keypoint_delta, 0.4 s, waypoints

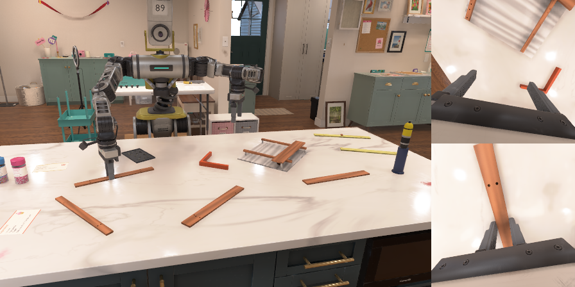R -406 543 1115, 0 100 0, -55 0 84, 26. L 108 386 1449, 0 100 0, -30 0 -95, 110. Base. Camera 559, 1 34 94, 100 -2 0

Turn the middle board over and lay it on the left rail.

R500497500494500509506500491 L500500499511499537483499462
